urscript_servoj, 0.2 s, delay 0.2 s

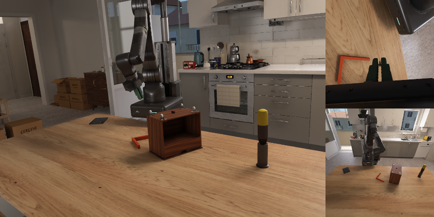R joints -19 29 102 12 73 -53, 361 85 230, -42 7 -90, -82 39 41, 6. Torso joints 495. Base. Camera 1615 877 503, -86 -45 -23, -45 89 -7
servoj([-0.3297, 0.5090, 1.7725, 0.2110, 1.2726, -0.9277])
rq_move(241)
set_torso([0.495])
set_base([0.000, 0.000, 0.0000])

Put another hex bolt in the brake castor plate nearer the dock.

servoj([-0.4865, 0.5230, 1.6766, 0.2136, 1.2566, -1.0504])
rq_move(255)
set_base([0.000, 0.000, 0.0001])
